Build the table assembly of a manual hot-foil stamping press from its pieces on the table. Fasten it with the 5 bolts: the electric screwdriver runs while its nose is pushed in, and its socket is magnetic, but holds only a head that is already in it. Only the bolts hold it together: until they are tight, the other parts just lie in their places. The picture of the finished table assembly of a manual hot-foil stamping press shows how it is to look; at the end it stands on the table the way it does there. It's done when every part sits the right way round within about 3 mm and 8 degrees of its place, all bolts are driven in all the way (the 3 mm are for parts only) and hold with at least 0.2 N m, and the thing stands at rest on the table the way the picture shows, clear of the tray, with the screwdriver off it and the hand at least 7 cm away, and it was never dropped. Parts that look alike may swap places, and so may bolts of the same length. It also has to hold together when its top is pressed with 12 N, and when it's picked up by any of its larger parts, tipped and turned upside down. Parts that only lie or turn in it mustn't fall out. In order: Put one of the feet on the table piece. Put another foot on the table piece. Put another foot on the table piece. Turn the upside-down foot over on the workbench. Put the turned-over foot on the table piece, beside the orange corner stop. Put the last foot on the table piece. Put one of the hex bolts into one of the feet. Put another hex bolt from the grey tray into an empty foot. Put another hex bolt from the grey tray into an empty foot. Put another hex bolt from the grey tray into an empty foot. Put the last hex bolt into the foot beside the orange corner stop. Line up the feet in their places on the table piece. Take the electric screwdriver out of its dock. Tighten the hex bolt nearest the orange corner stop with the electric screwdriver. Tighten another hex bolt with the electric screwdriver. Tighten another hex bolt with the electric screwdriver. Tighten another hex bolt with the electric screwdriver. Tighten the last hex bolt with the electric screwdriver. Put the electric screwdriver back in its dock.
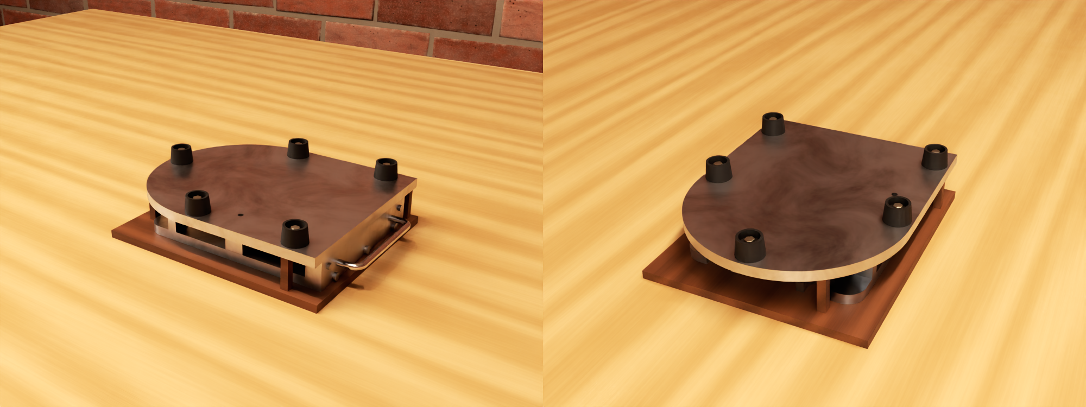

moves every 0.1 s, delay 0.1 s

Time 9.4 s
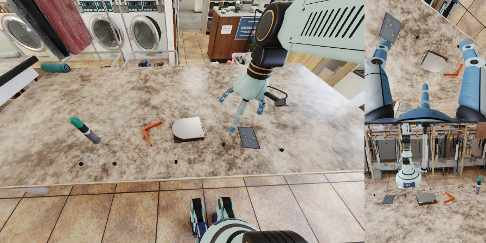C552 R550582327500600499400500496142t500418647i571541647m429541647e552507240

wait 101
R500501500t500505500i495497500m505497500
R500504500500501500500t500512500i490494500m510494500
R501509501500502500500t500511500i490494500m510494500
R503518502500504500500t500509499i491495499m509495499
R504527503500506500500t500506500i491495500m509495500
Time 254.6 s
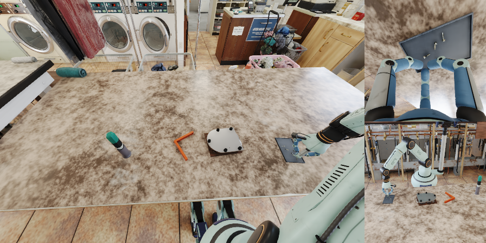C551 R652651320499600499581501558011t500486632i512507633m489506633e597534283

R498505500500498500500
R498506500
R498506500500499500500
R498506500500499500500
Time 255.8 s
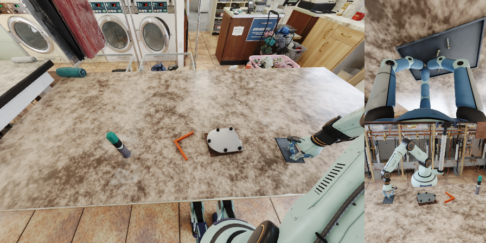C551 R651657320499600499579501562011t500486632i512507633m489506633e598536285

R500502500
R500502500
R500500500
hold
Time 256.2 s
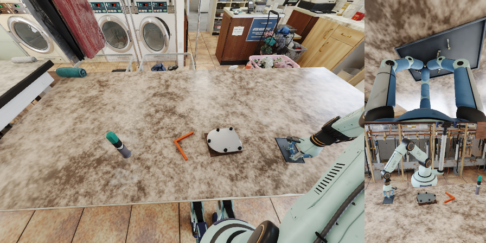C551 R651658320499600499579501562010t500486632i511506632m489506633e598536285

hold
hold
hold
hold
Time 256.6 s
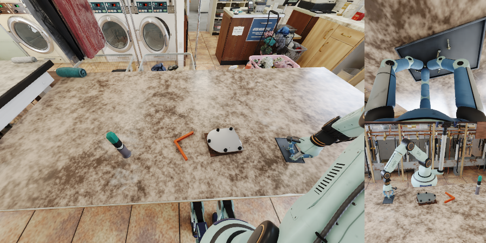C551 R651658320499600499579501562010t500486632i512507632m489506633e598536285

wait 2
Rt500505500i496498501m505497500
hold
Rt500505500i496498500
Rt500500499i496498500m501500499
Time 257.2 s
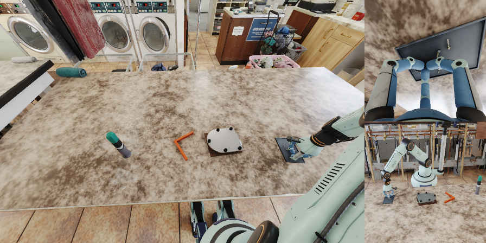C551 R651658320499600499579501562003t500490633i508505632m492505634e598536285

Rt500499500i496498501
Rt500502498i499499499m504498497
Ri499499498
hold
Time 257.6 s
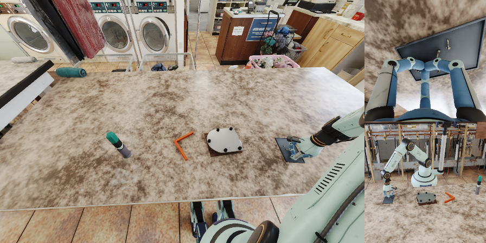C551 R651658320499600499579501562001t500490632i506503632m492504633e598536285

Rt500503499i499500499
hold
Rt500502499
R500500501500502500500
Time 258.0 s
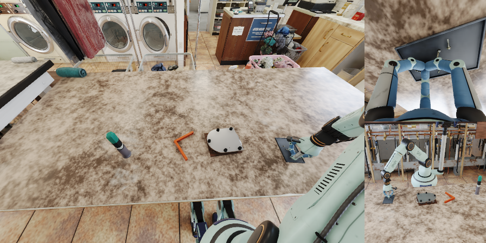C551 R651658320499600499579501562000t500491632i507504632m493504633e598536285

R500501502500503500500
R500501502500504500500
R499500503500505500500
R499500503500506500500
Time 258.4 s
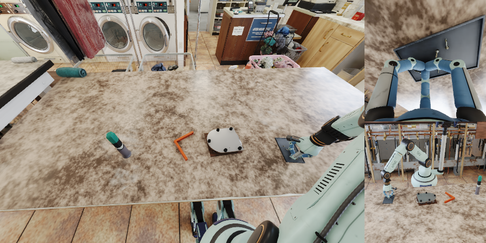C551 R651658321499600499582501557000t500491632i507504631m493504633e598536286

R500500503500506500500
R500500504500505500500
R500500504500505500500
R500500504500505500500
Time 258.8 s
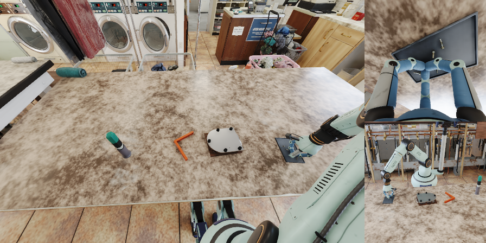C551 R651658322499600499586501551000t500491632i507504631m493504633e598537286

R500500504500505500500
R499500503500506500500
R499500503500506500500
R500500502500504500500
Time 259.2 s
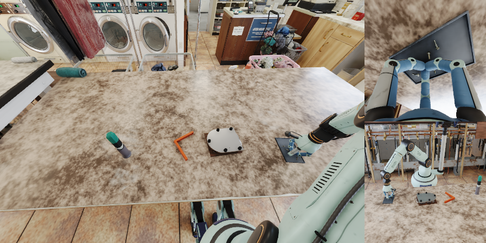C551 R651658324499600499590501543000t500491632i507504632m493504633e598537287

R500500502500503500500
hold
R500500501500501500500m503498498
hold
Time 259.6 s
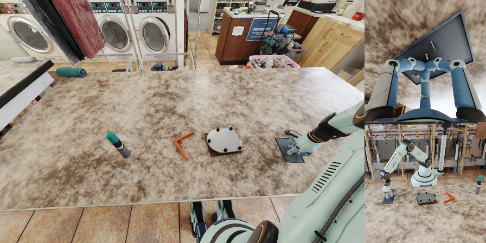C551 R651658325499600499592501539000t500491632i507504632m493504632e598538287

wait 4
Rm501499499
Rt500499500i501500500m499500500
Rt500497500i502501500m498501500
Rt500493500i506504500m493504500
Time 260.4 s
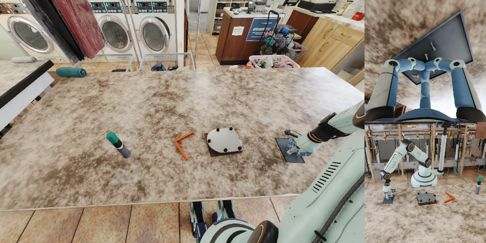C551 R651658325499600499592501539001t500491632i507504632m493504633e598538287

Ri506504501
hold
hold
hold
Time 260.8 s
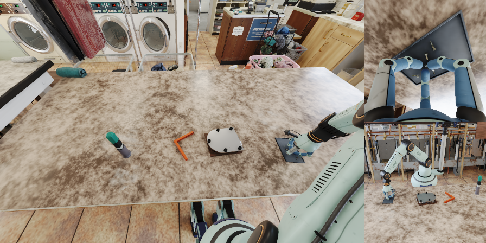C551 R651658325499600499592501539015t500484632i513508632m486508633e598538287

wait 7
R500497499
R500493499
R501488499501500500500
R502484499503500499500
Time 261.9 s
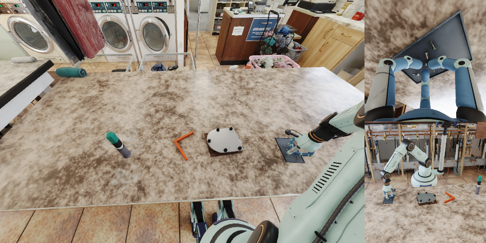C551 R651656324499600499592501539015t500484632i513508632m486508633e597536286

R504486498505500499500
R504492497508500499500
R505497498511500499500
R504499498513500499500
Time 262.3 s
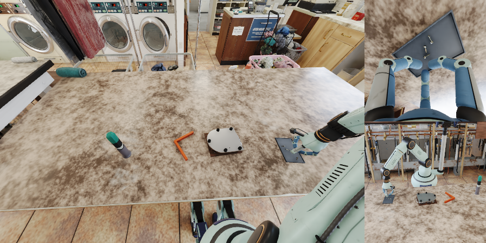C551 R653651324500600509592496539015t500484632i513508632m486508633e596532282

R504500497513500499500
R504499497511500499500
R503499497507500499500
R502500498505500499500
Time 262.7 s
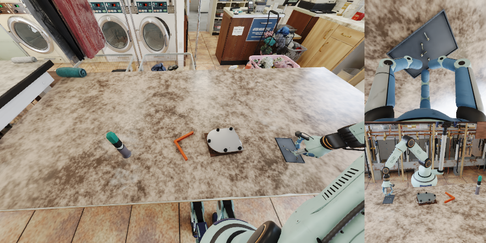C551 R654650323502597526592488537015t500484632i513508632m486508633e597530278

R501501499503500499500
R501500500502500500500
R500500500
hold
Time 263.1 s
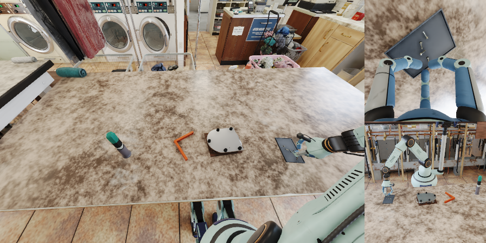C551 R655650323503595530592486537015t500484632i513508632m486508633e597530278

hold
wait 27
R499501501
R498503502500499500500
R497504502
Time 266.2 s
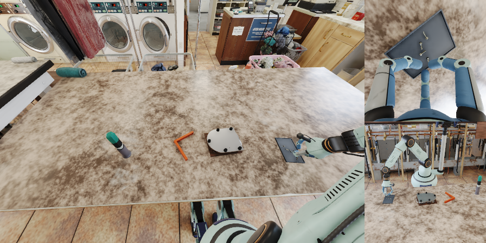C551 R654651323502595530592486537015t500484632i513508632m486508633e597530278

R497504503500499500500
R497504503500499500500
R497504503500498500500
R496503502
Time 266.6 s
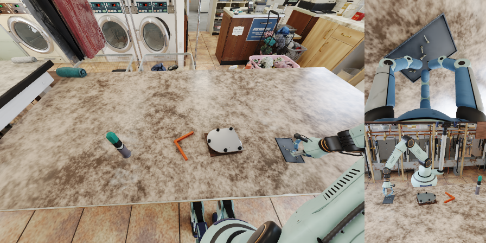C551 R653653325502595530591486539015t500484632i513508632m486508633e598531279

R496503503500499500500
R497503503500499500500
R497504503
R497505502500499500500
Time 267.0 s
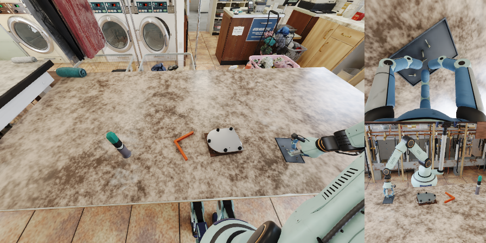C551 R652654326501595530590486541015t500484632i513508632m486508633e598531280

R498506501
R499506500
R500504500
R500503500
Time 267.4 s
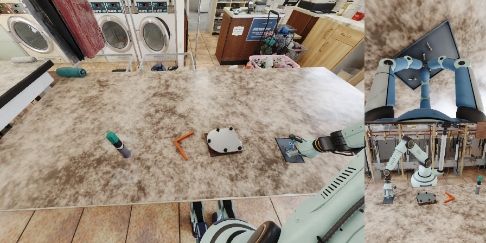C551 R651657326501595530590486541015t500484632i513508632m486508633e598532281

R500502500
R500502500
R500502500
R500502500
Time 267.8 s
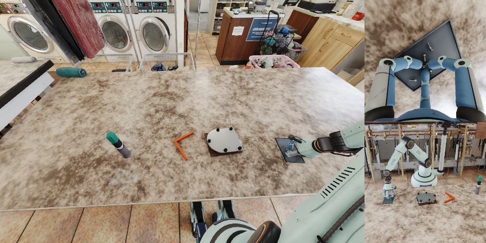C551 R651658326501595530590486541015t500484632i513508632m486508633e599533281

R500502500
R500502500
R500500500
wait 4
Rm499500501
hold
R500501500
R500502500t500502500i498499500m501499500
R500503500t500505500i496498500m504498500
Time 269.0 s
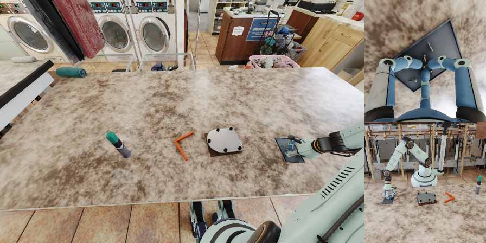C551 R651658326501595530590486541014t500485632i513508632m487508632e599533281

hold
Rt500504501i496498500m503498501
Rt500503501i496497500m503498501
Rt500504501i496497500m503498501
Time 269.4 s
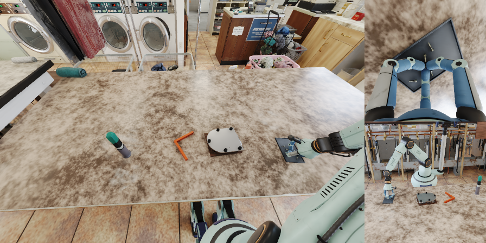C551 R651658326501595530590486541004t500490632i509505632m491506632e599533281

Rt500498500i496497500m499500500
R500502501t500500499i499500500m500499500
Rt500502498i498499498m503497497
Rt500504498i497499498m505497497
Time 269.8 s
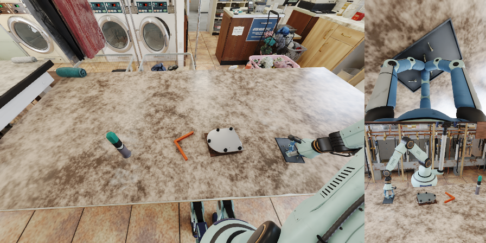C551 R651658326501595530590486541002t500490632i506503632m491505632e599533281

hold
Rm504497498
Ri498499499
hold
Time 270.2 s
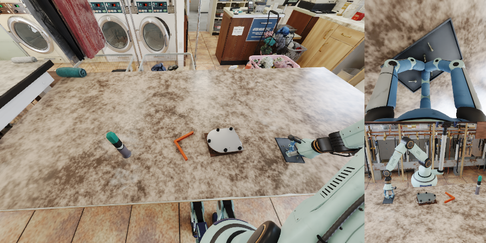C551 R651658326501595530590486541001t500491632i506503631m492505632e599533281

hold
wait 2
Rm503497497
R500499500
R500495500i499499500
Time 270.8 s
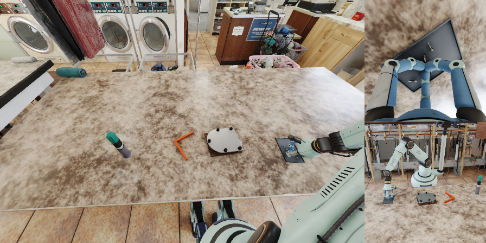C551 R651658326501595530590486541000t500491632i506503631m492505632e599533281

R500490500
R500487499
R499488498499500500500
R499492496497500500500i498499498
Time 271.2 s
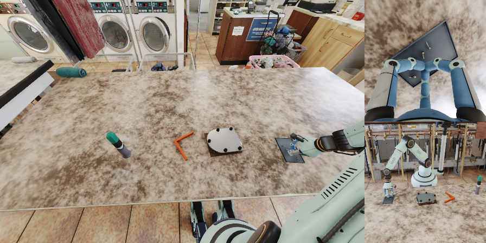C551 R651653326501596529590486541001t500491632i506503632m492505632e597530279

R498495493493500501500
R497498489489499501500
R495500485486499501500
R495500482484500501500
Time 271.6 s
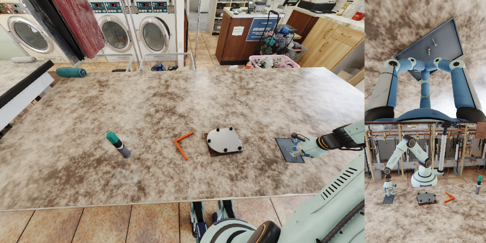C551 R649652321500599515590493544001t500491632i506503632m492505632e595530280

R495501480482500501500
R495501481482500501500
R495501481482500501500m503499498
R494501482483500501500
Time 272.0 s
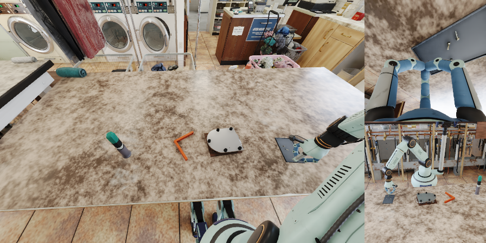C551 R647652311498599489590506544001t500492632i506503631m492505632e594531283

R495501485486500501500
R496501488488500501500
R497503493491500500500
R499505498493500500500
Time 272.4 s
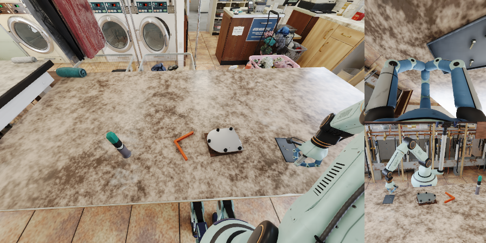C551 R645653306497596472590515542001t500492632i506504632m492505632e595534286

R500505501495500500500
R500506502496500500500
R500505502497500500500
R500503502498500500500
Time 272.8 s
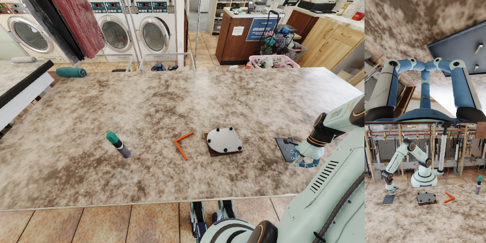C551 R645655306497594466590517541001t500492632i506504632m492505632e596537288

R499502502i497498498
R499501503
R500501504
R500501504
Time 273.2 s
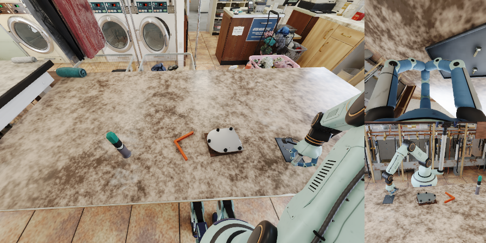C551 R645655307497594465590518541001t500492632i506503631m492505632e596538289

R500501504501500500500
R500500504503500500500
R501499503506500500500
R500499502509500500500m503500499
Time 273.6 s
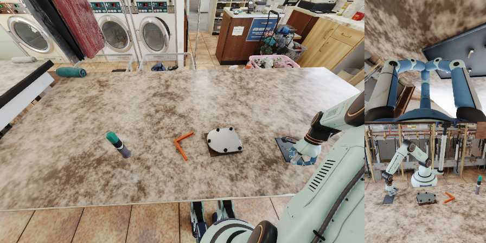C551 R645656309497595470590516542001t500492632i506503632m492505632e596537289

R500500501511500499500
R500500500512500499500
R500500500511500500500
R500500501509500500500m503498498
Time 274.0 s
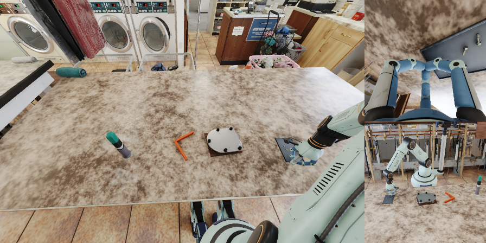C551 R645656310498599485590508543001t500492632i506504632m493506632e595533284

R500500501507500500500
R500499500506501499500m502498499
hold
R500500500501500500500
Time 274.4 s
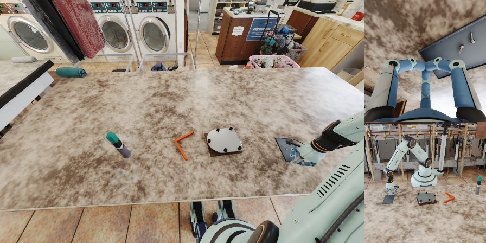C551 R645656310499600494590503543001t500492631i507504632m493506632e594531282

hold
hold
hold
Ri497499497m501498499
